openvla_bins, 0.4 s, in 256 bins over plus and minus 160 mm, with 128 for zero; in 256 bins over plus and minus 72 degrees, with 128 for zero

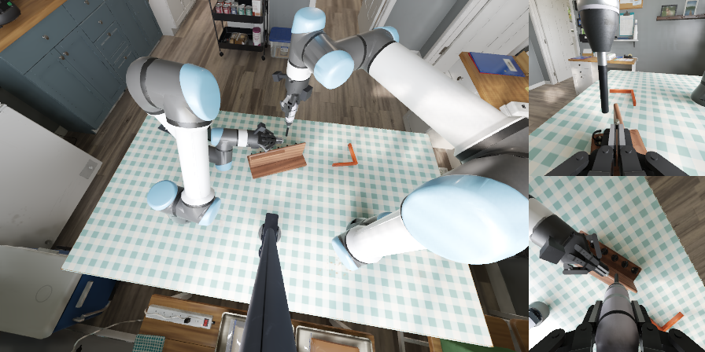R 105 -256 679, -1 41 91, 67 -67 31, 35. L 63 -166 823, 96 1 28, 11 90 -42, 2. Camera 842, 0 -42 -91

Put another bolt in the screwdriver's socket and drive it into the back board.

116 130 116 129 125 120 79 125 128 127 128 128 128 0
